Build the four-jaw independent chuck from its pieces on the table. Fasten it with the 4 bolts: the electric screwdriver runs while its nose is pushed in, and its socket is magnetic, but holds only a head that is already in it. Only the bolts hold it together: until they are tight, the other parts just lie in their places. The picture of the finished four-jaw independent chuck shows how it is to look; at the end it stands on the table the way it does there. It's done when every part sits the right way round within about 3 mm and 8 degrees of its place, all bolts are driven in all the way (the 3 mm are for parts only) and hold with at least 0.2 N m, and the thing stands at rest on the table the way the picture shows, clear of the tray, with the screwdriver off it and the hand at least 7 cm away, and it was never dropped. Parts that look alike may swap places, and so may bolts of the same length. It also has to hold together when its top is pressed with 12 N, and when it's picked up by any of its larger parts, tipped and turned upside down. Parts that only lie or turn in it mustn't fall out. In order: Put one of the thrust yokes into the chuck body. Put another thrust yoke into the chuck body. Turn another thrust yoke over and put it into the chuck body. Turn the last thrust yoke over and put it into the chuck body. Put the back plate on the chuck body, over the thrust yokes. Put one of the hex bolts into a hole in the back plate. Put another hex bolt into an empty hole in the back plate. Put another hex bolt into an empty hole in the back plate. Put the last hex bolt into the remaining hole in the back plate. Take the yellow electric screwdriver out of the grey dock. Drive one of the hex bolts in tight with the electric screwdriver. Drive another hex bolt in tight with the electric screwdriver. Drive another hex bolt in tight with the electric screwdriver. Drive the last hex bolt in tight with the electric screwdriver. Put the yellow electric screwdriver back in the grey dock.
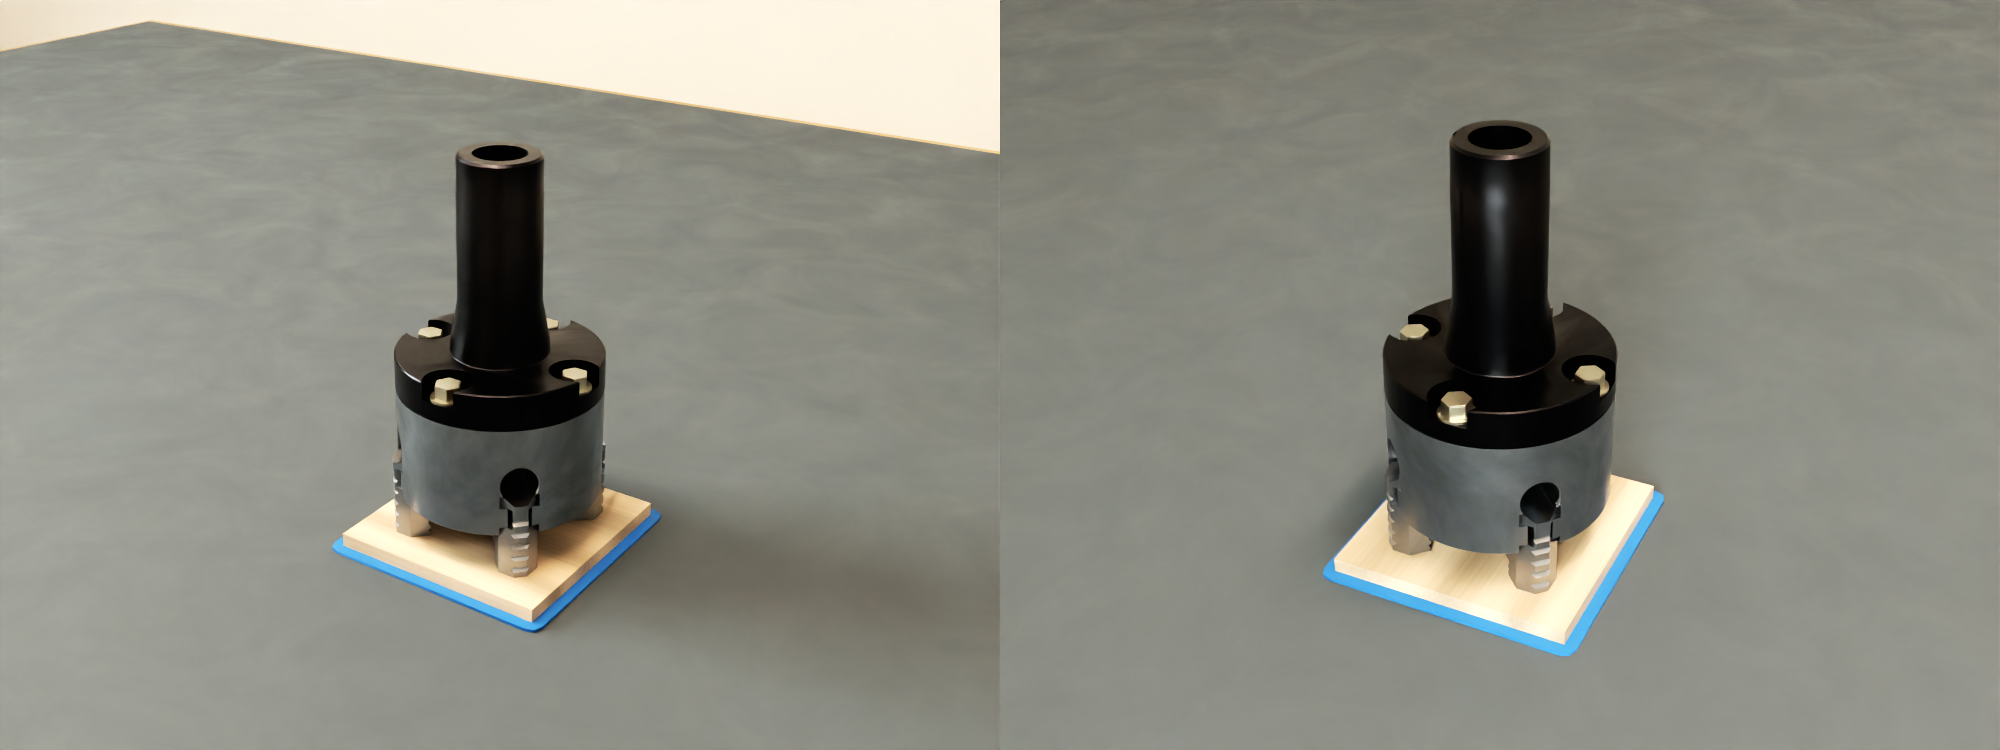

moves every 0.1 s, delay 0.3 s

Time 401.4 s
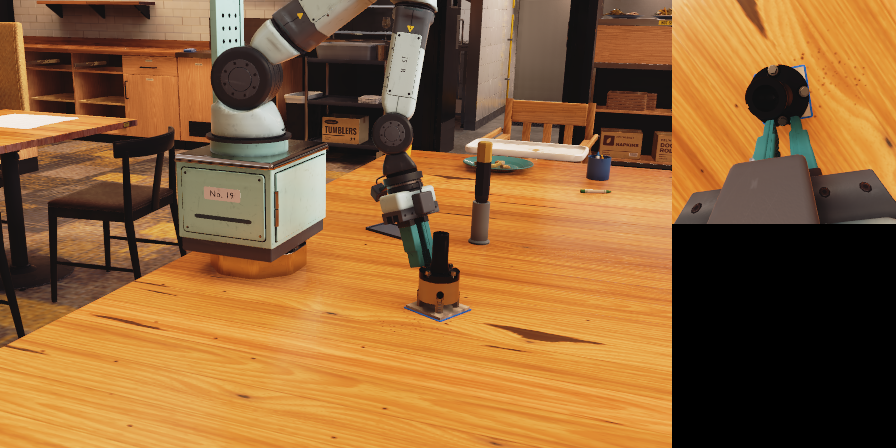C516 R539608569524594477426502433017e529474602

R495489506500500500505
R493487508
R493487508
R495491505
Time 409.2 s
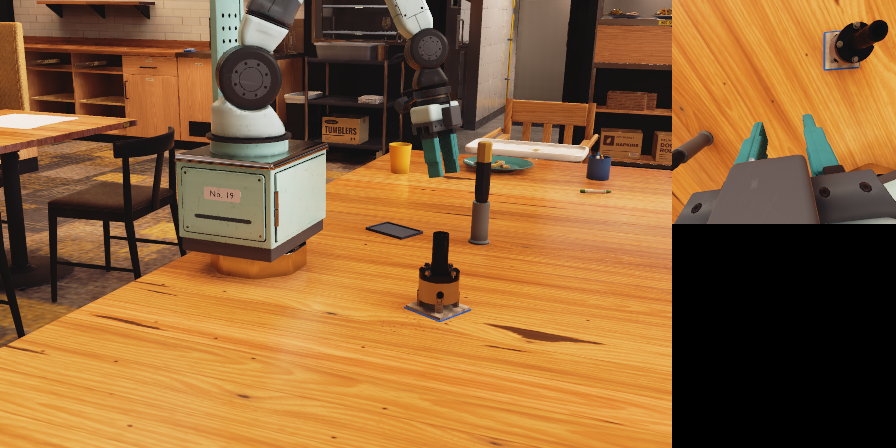C516 R554573610517598488436502424044e498449622

R522487544503495504500
R522488545502495504504
R522491544502495504500
R523493544503495504500
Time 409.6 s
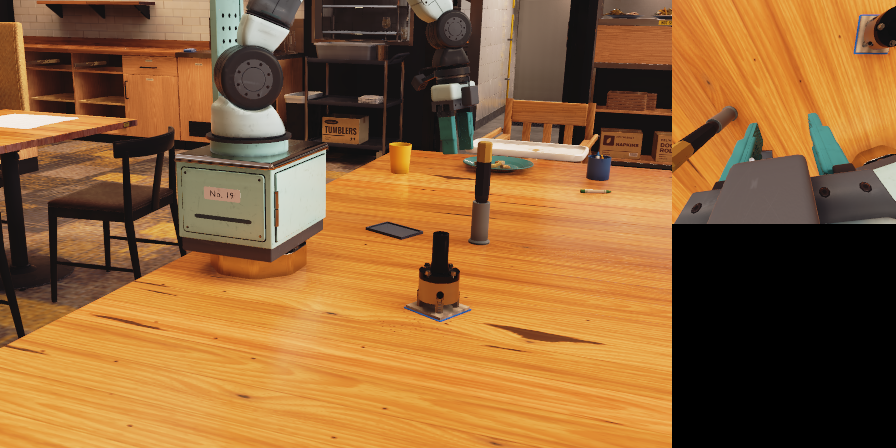C516 R563566629511599493442501419056e500450626

R523495544503495504500
R522497542502495504500
R519500536502496503500
R515502528502497502505
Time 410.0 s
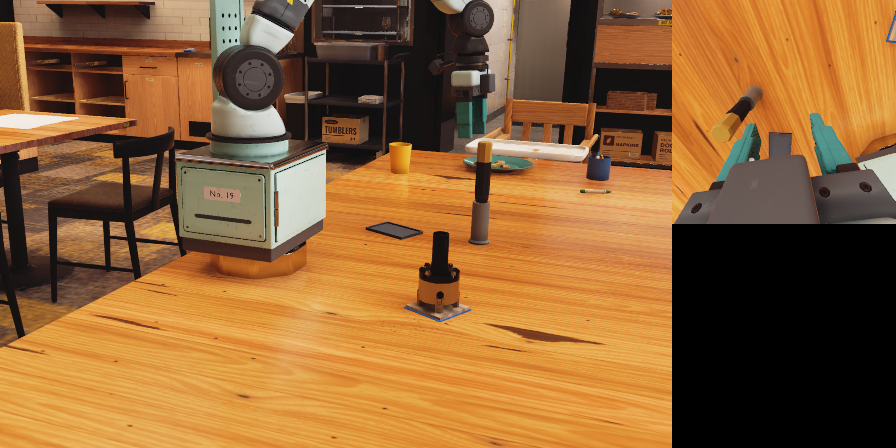C516 R572562649505600497448500415060e508456632

R510503517
R505503508501499500500
R502502503501499500497
R501500500500500500500
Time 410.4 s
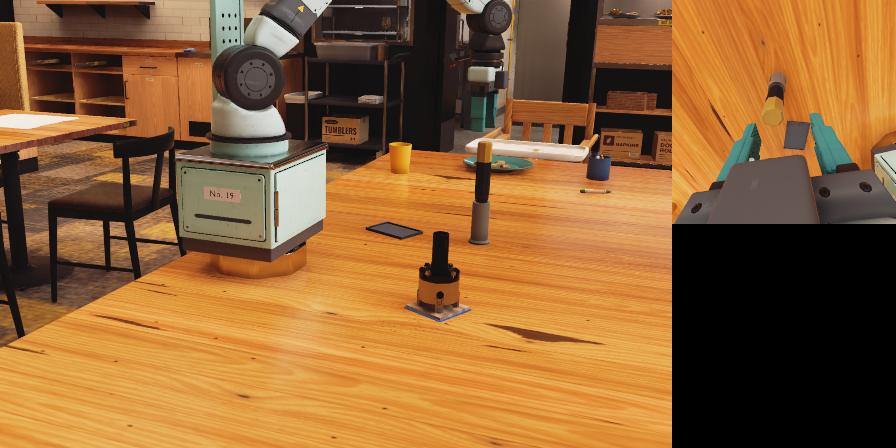C516 R580562663500600500452500412065e515463637

R500500500
R500500500
hold
hold
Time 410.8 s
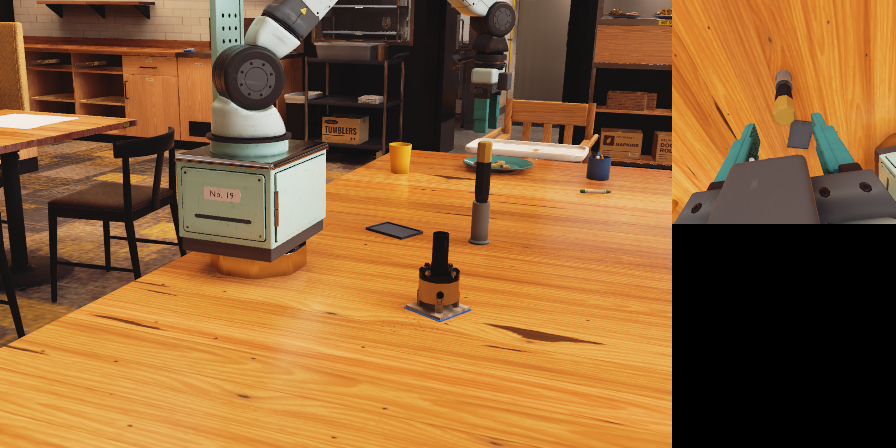C516 R581562664500600500453500412062e515463637

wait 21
R500500500500500500496
R500502500
R499505500500500500490
R499510500500501500500
R500514500500501500495
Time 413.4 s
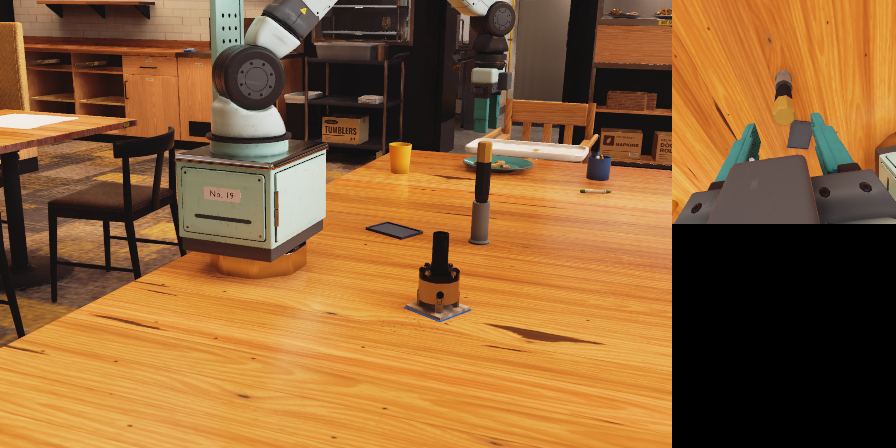C516 R581563664500600500453500412058e515463637

R500518499500501500500
R501520499
R501521500
R501521500500500500496
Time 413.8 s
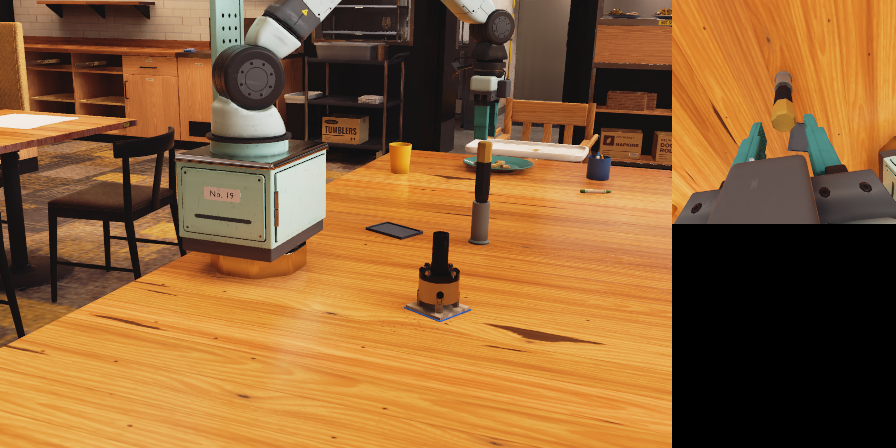C516 R580568664500600500452500412046e517465638

R501519500
R501518500
R500512500
R500507500
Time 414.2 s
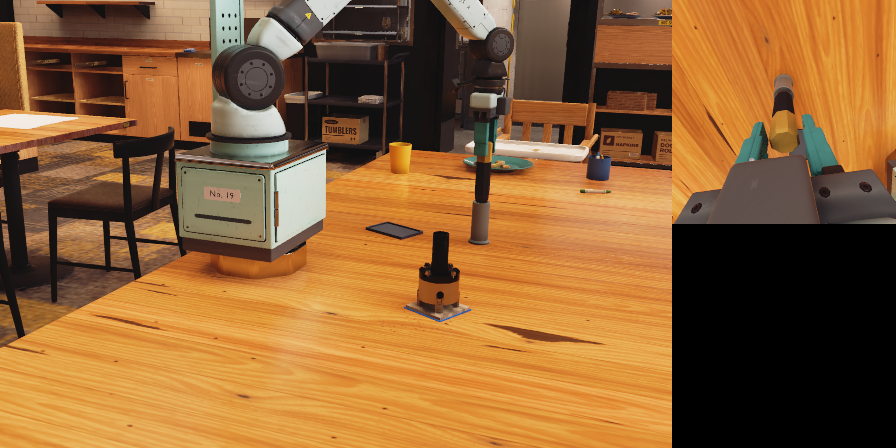C516 R581578664500600500452500412042e521469640

hold
hold
R500500500500500500460
R500500500500500500460
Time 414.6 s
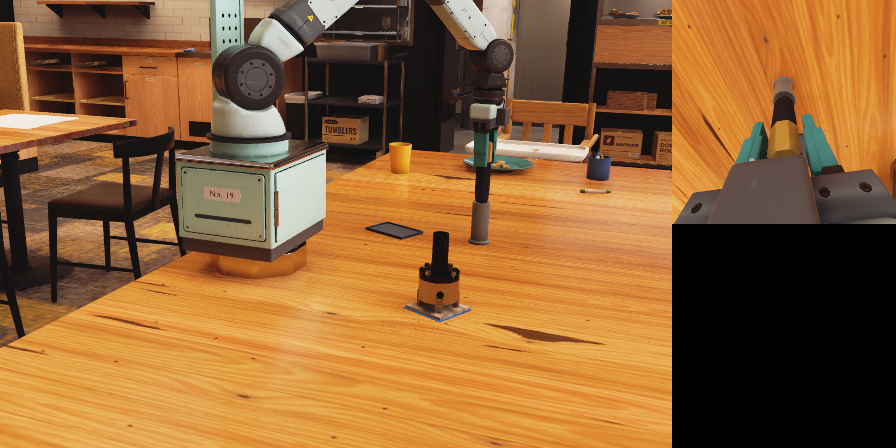C516 R581581664500600500452500412042e522471640

R500500500500500500460
R500500500500500500464
hold
hold
hold
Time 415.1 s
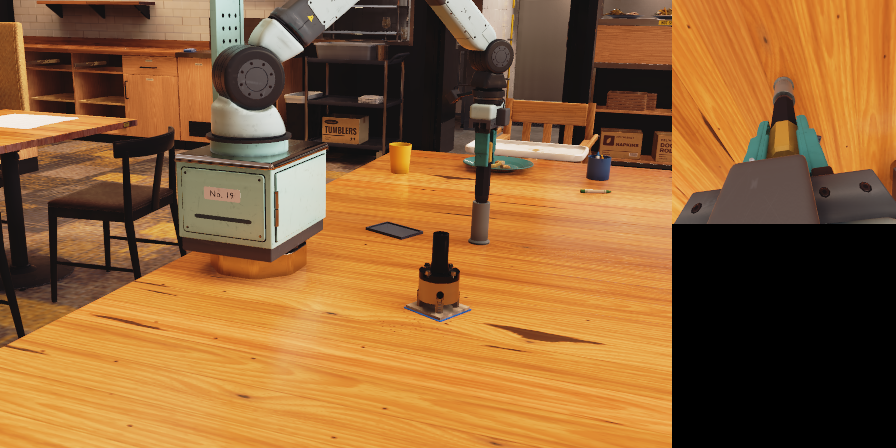C516 R581581664500600500452500412030e522471640

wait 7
R500499501
R500497501
R500492500
R500485500
R500479500
R501476500
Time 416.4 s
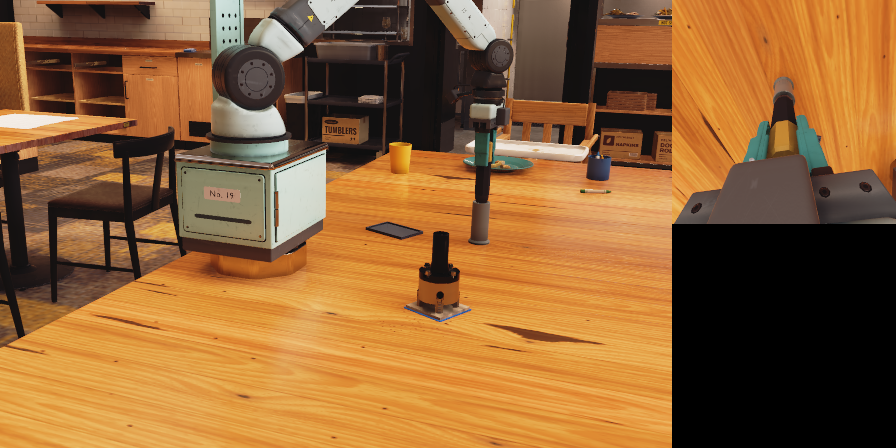C516 R581580664500600500452500412030e522471640

R501475500
R500474500
R500474500
R500475500
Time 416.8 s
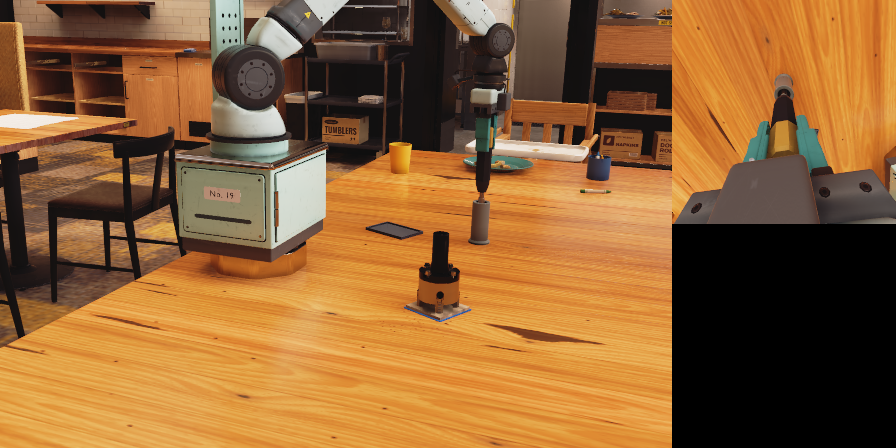C516 R581571664500600500452500412030e518466639

R500475498
R498475495
R495476490500499500500
R489478481500497500500
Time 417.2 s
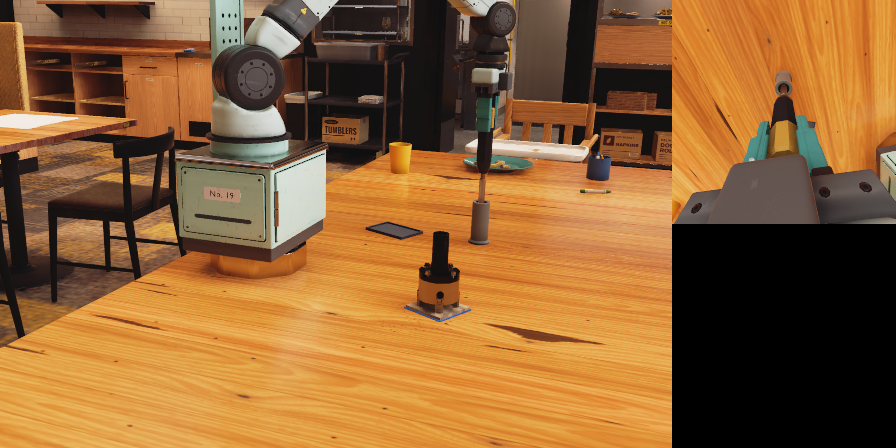C516 R581560664500600500452500412030e514462637

R484480471500495500500
R480484462500493500500
R478488457500493500500
R477491454500493500500
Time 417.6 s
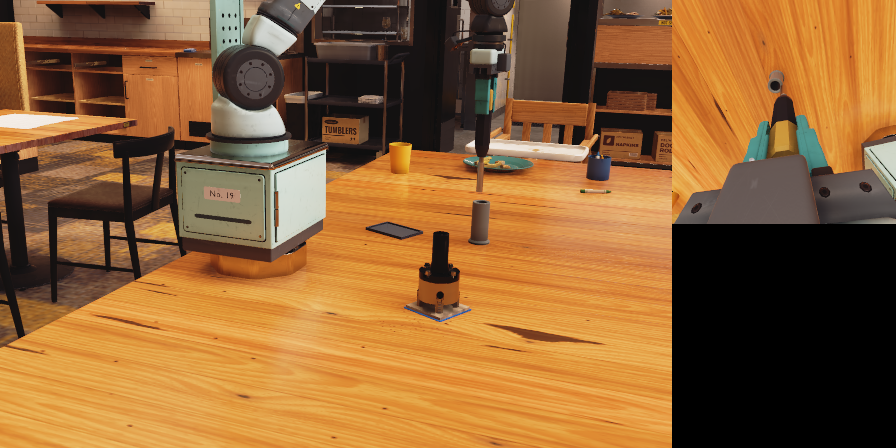C516 R577550656500600500455500410030e507456631

R476493453500492501500
R475495452500492501500
R475498453500492500500
R477500453499492500500
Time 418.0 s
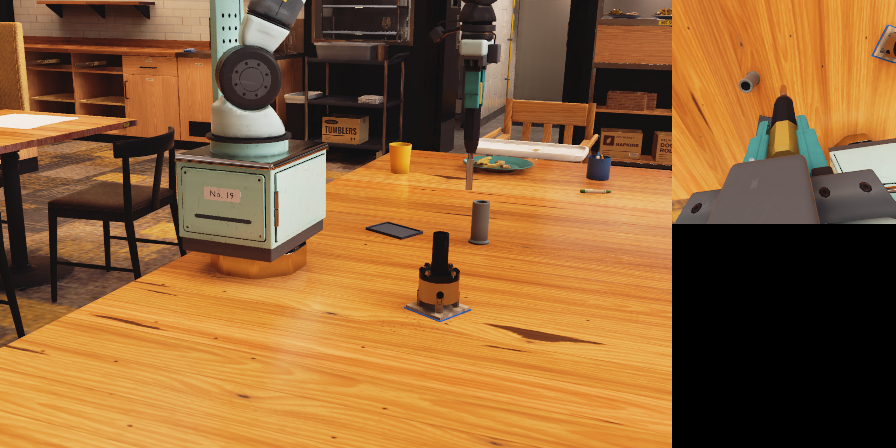C516 R567547636500600500466501406030e497448621

R478501454499492500500
R478503455500493500500
R478505455500493501500
R477507455500492501500
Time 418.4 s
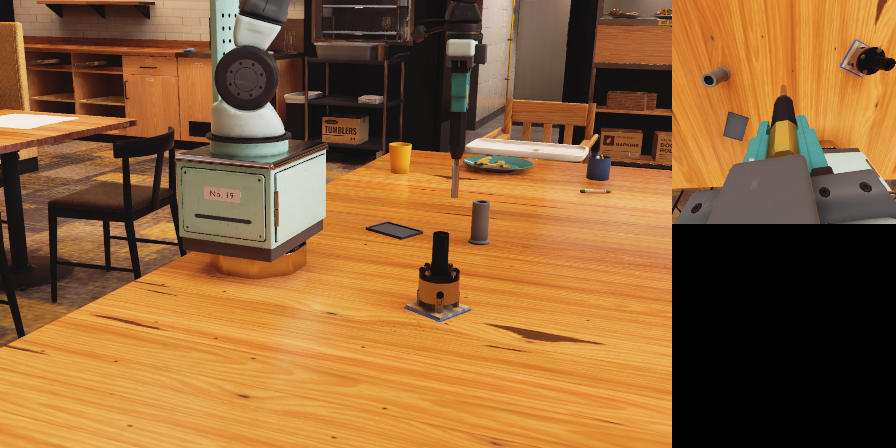C516 R557547615501600500478500402030e488444614

R476510453500492500500
R475513454500493500500
R477515456499493500500
R479517457499493500500
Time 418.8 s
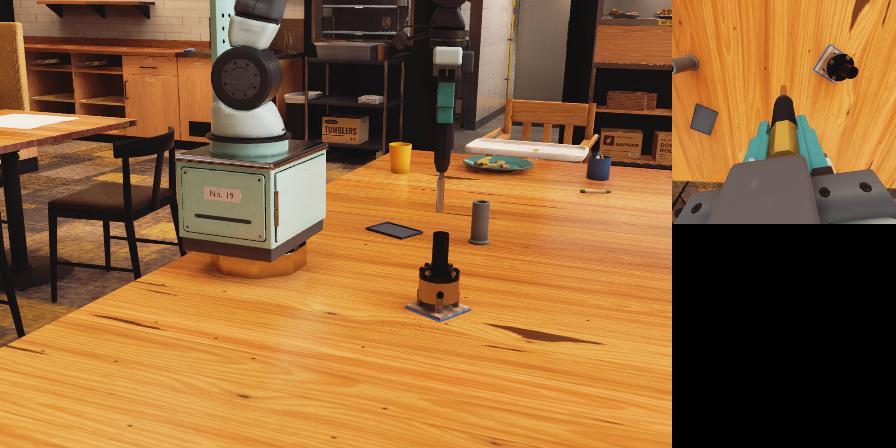C516 R547550595501600501489501401030e483443609

R484515462500494500500
R490513470500496501500
R496509480
R501505489499499500500
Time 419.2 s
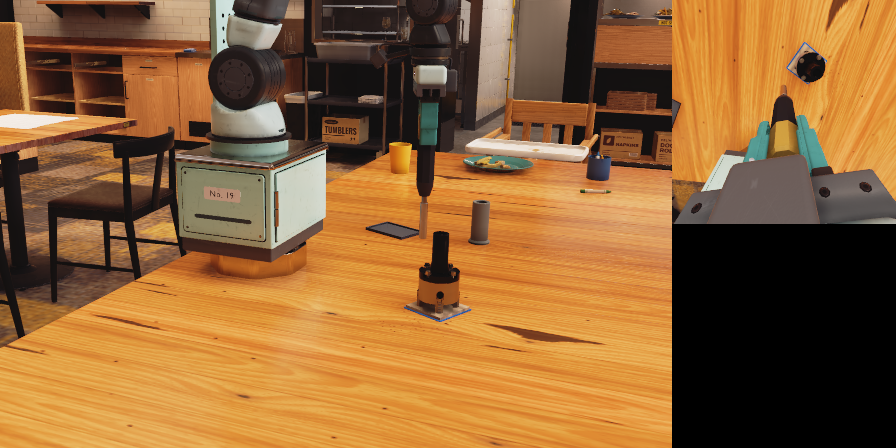C516 R538558576501600500499500400030e484444604

R502501495
R501500499
hold
hold
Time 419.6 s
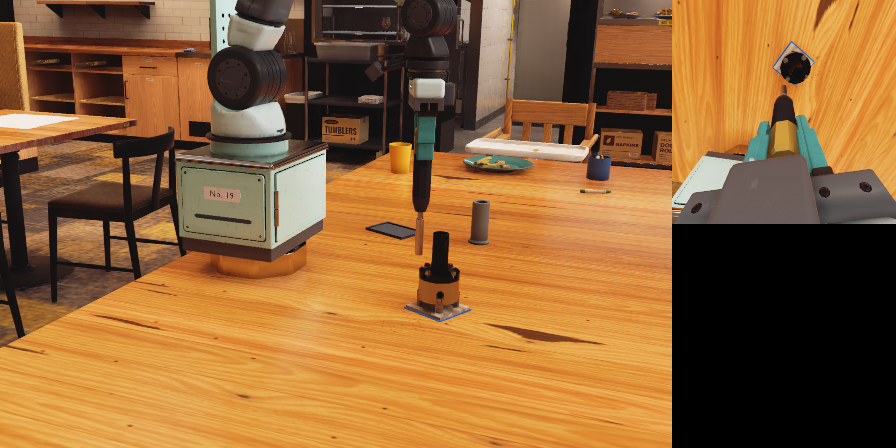C516 R537561570500600500501500400030e487445601

hold
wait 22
R501499499
R502499498
R504500496
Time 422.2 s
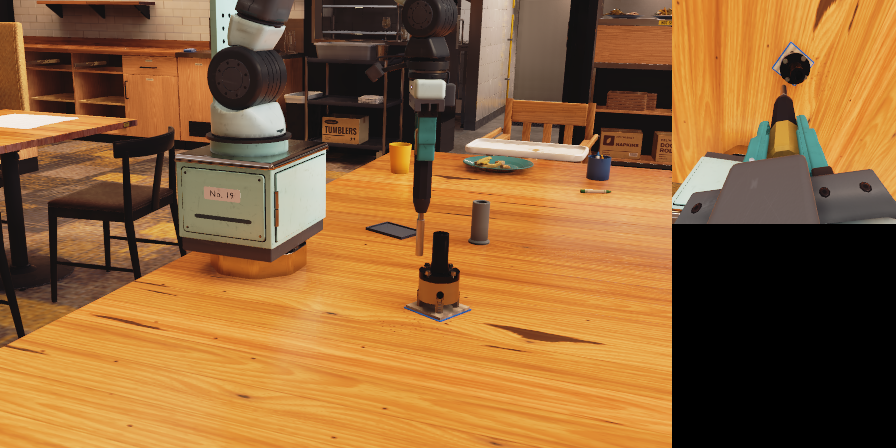C516 R537561570500600500501500400030e487445601

R506501495
R506501494
R505502495
R504503497
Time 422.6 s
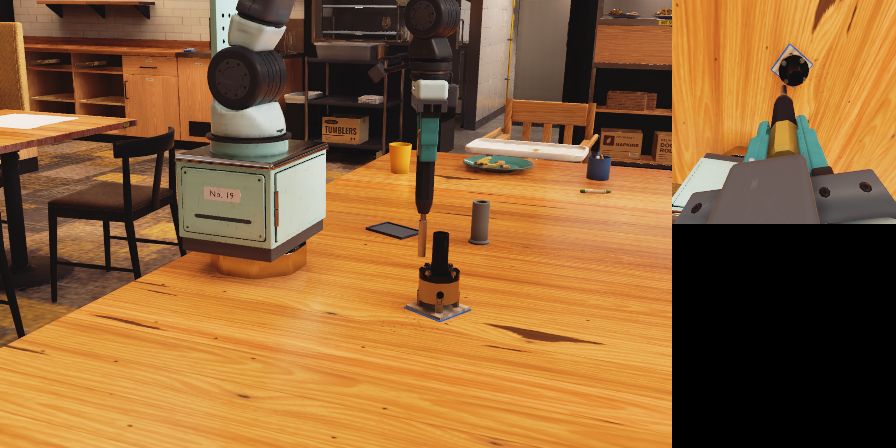C516 R539561569500600500501500400030e489446600

R503502498
R501501499
hold
hold
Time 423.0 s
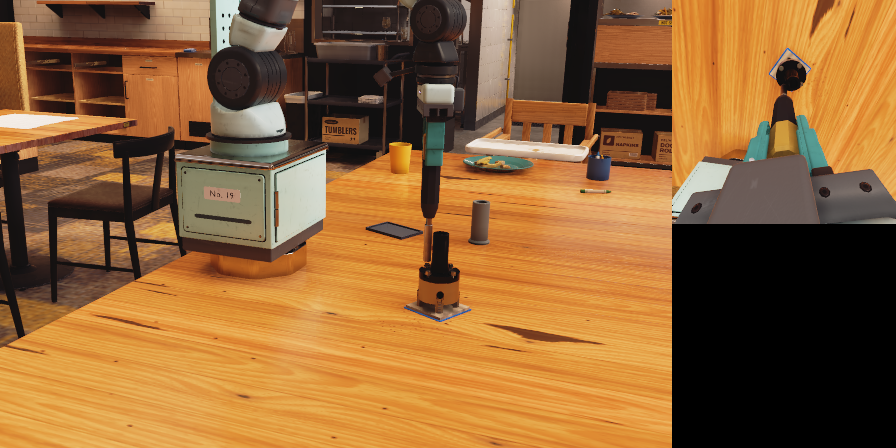C516 R541563567500600500501500400030e491447599

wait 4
R500500500
R500502501
R500503501
R500503501
R500504500
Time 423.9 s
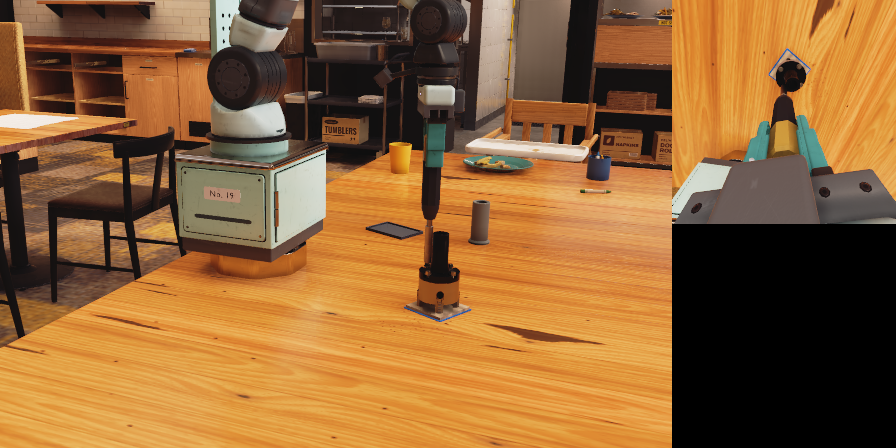C516 R541563567500600500501500400030e492447598

R500504500
hold
hold
R500502500
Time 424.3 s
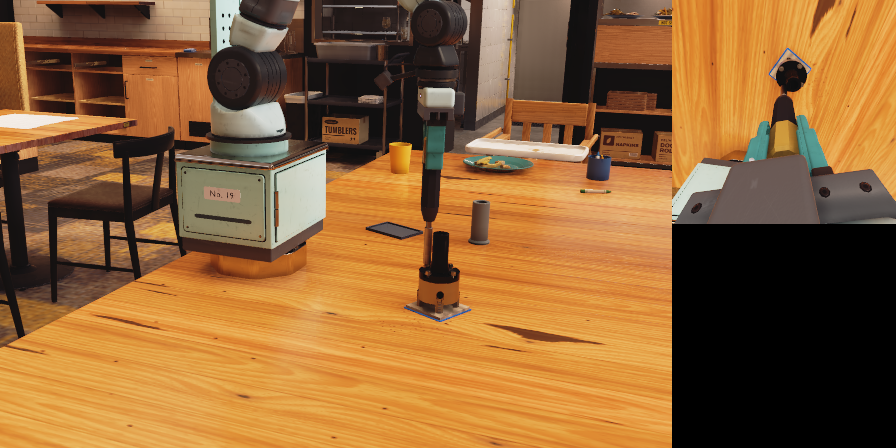C516 R541564568500600500501500400030e492447598

hold
R500503500
hold
R500503500
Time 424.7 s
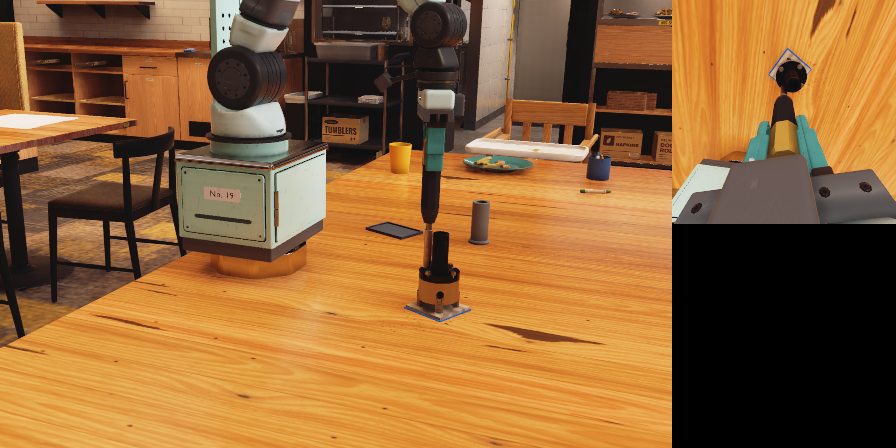C516 R541565568500600500501500400030e493448598

hold
R500503501
hold
R500503500
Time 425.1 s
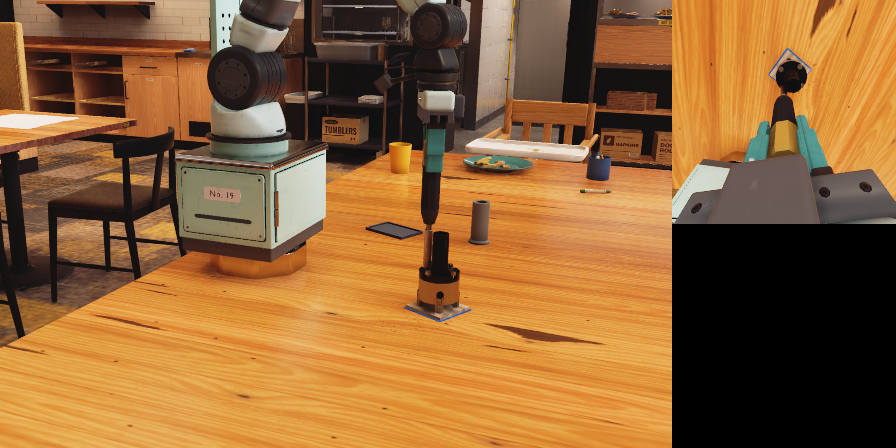C516 R541565568500600500501500400030e493448598

R500503500
hold
hold
R500503500
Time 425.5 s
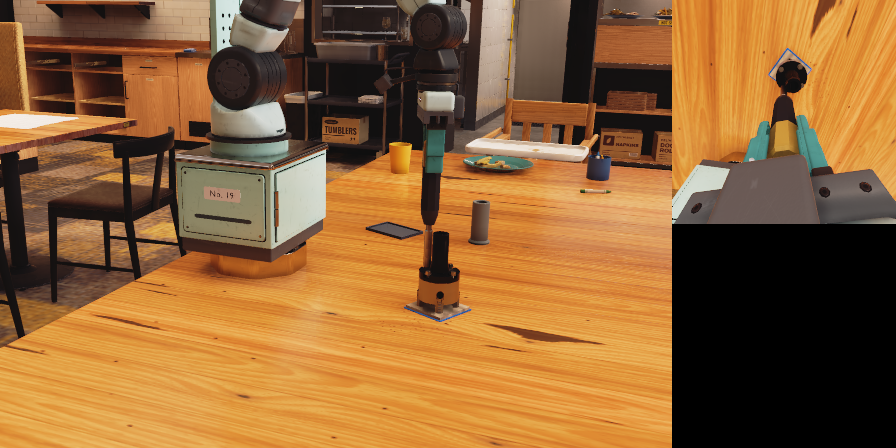C516 R541566568500600500501500400030e493448598

hold
R500503500
hold
R500503500
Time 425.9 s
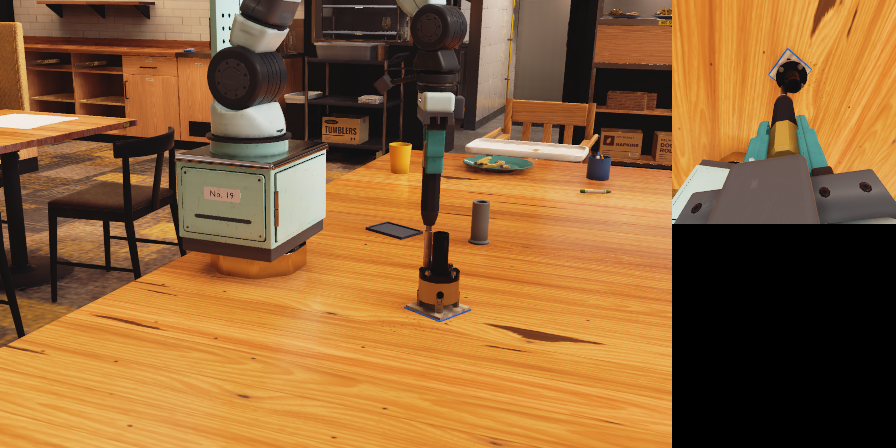C516 R541566568500600500501500400030e494448598

hold
R500503501
hold
R500503500
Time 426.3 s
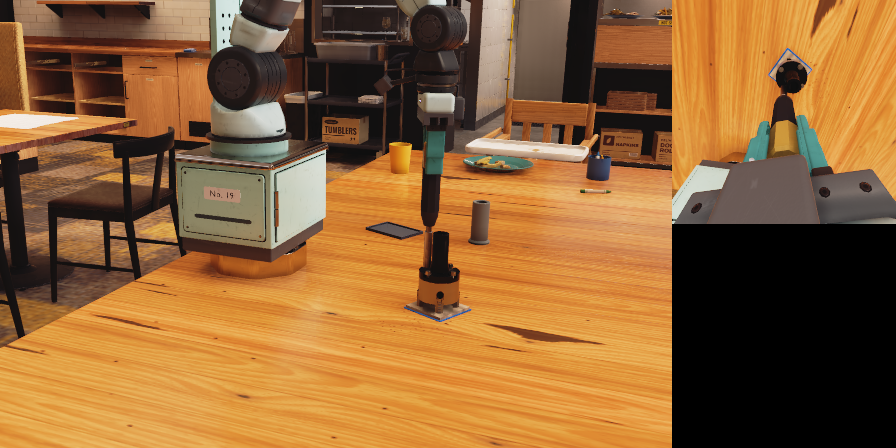C516 R541566568500600500501500400030e494448598

R500503500
hold
hold
R500503500
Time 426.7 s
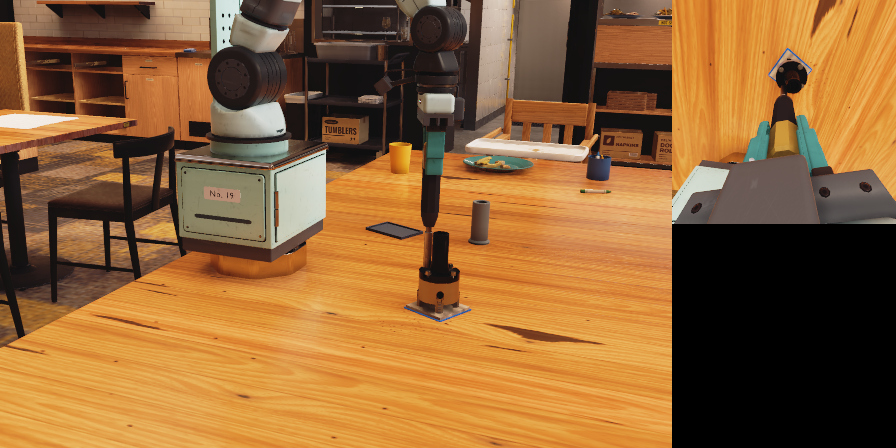C516 R541566568500600500501500400030e494448597

hold
R500503500
hold
R500503500
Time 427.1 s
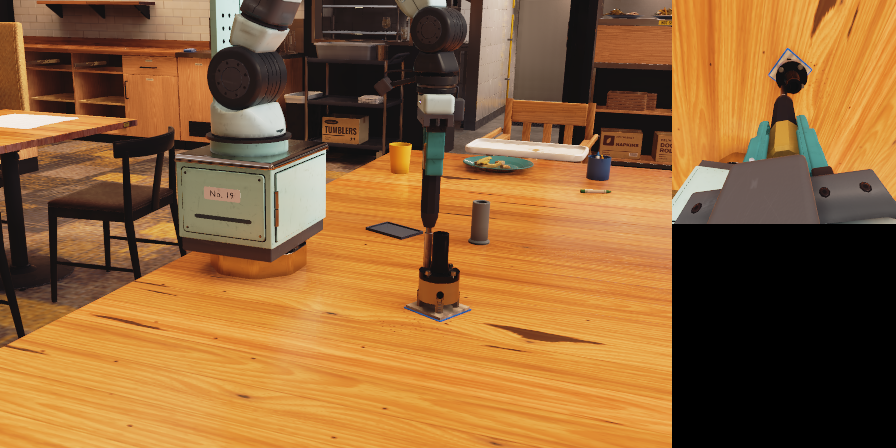C516 R541567568500600500501500400030e494448597

hold
R500503500
hold
hold
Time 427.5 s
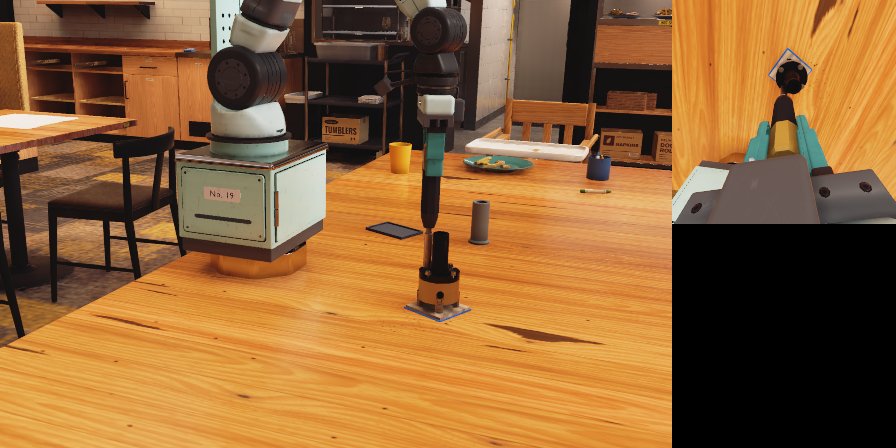C516 R541567568500600500502500400030e494448597

hold
hold
Re497501490
hold
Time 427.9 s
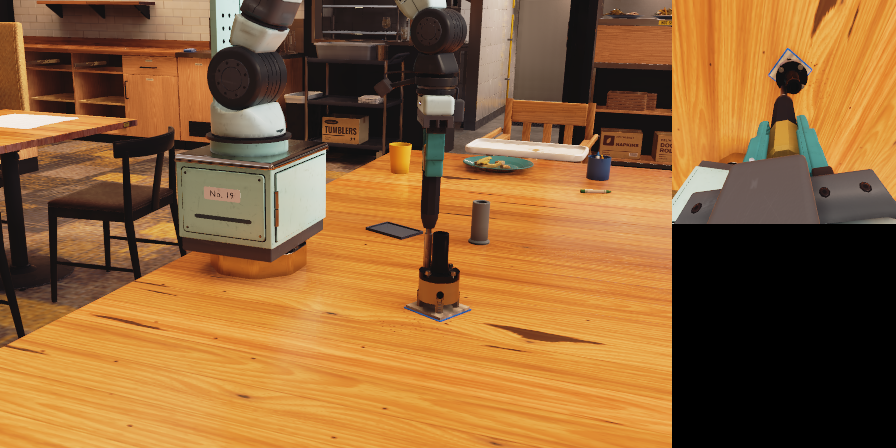C516 R541567568500600500501500400030e494448597

R499502500
R500500501
R500497501
R500494500
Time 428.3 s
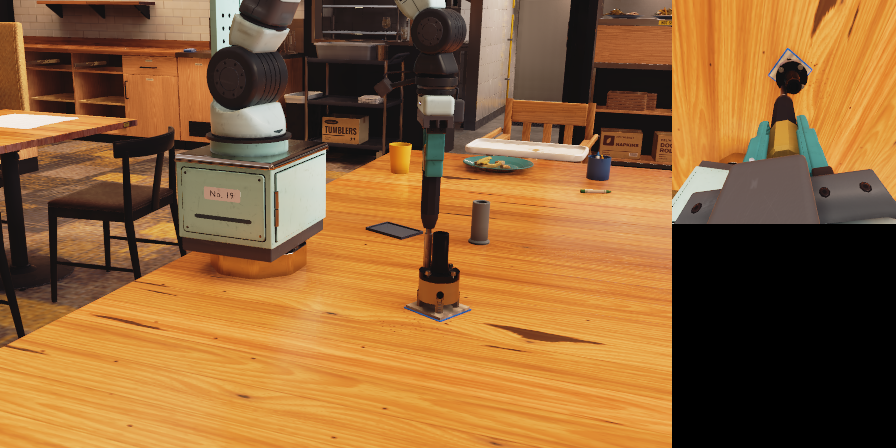C516 R541567568500600500501500400030e493448595

R501490501
R505486503
R510487505
R517490504
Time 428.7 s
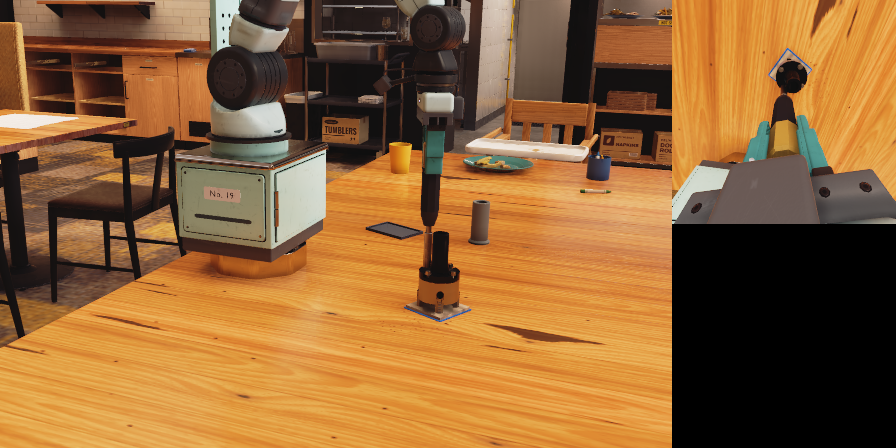C516 R541565568500600500501500400030e491447596

R520494499
R522497491
R518499484
R511499479
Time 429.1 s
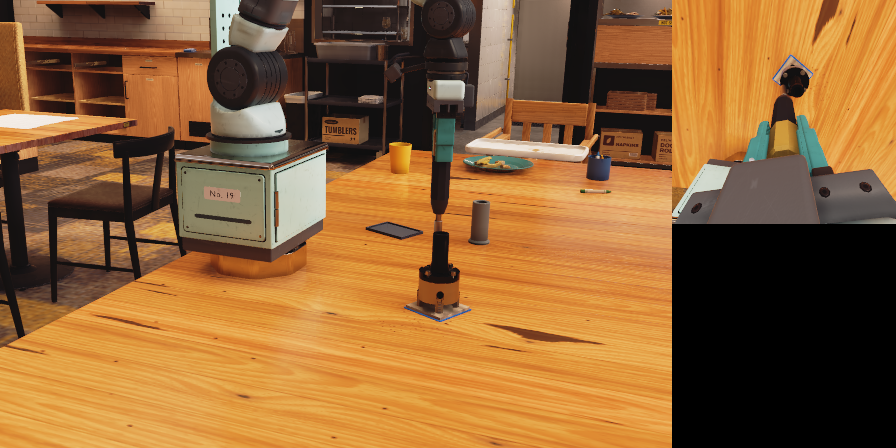C516 R547561569500600500501500400030e493448597

R504500478
R497502482
R494502486
R495503492
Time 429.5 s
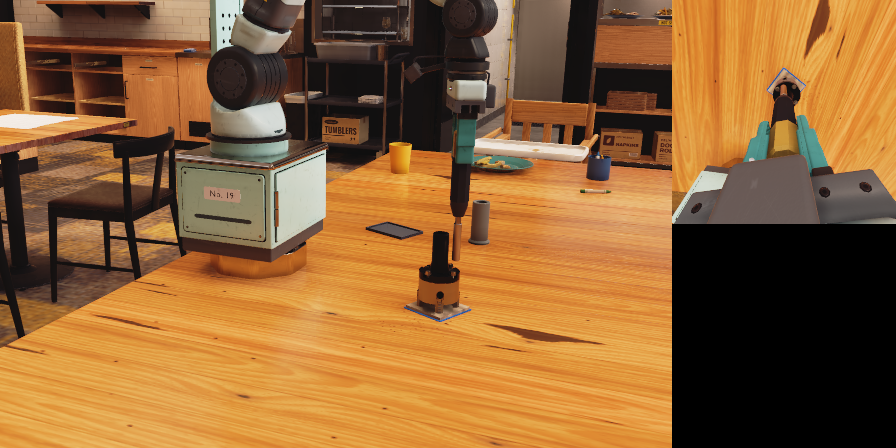C516 R553561561500600500501500400030e497451592

R497503497
R498502499
hold
hold
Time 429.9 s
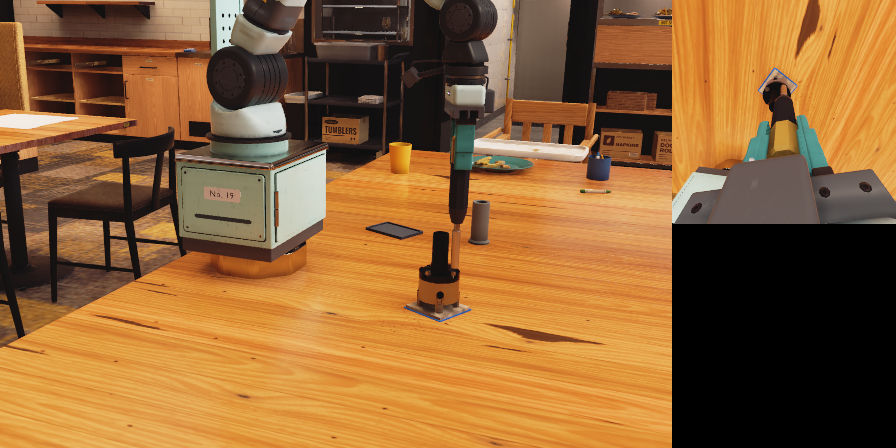C516 R551562557500600500501500400030e497451590

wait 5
R500500500
R500503501
R500504501
R500504501
R500504500
